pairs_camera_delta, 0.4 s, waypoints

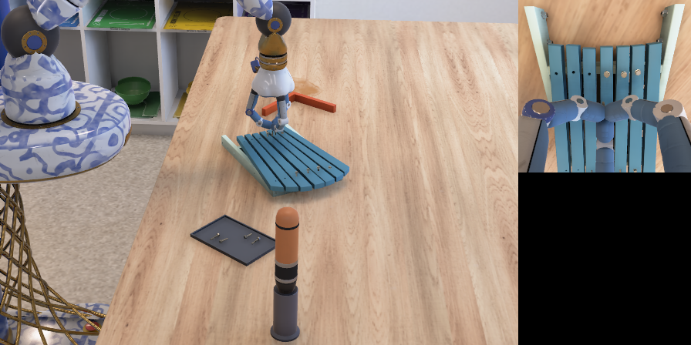R 30 -98 1911, 0 87 49, 100 4 -8, 0, tips 0 -8 132, 7 4 133, -7 4 132. Base. Camera 903, 0 -88 -48

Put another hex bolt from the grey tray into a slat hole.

position x=-24 y=+1 z=+13 rotation rx=+0.0 ry=+1.1 rz=+0.7 thumb thumb_x=+0 thumb_y=+5 thumb_z=-3 index index_x=-7 index_y=-4 index_z=-6 middle middle_x=+6 middle_y=-4 middle_z=-5 | base forward=+0 left=+0 turn_left=+0.0
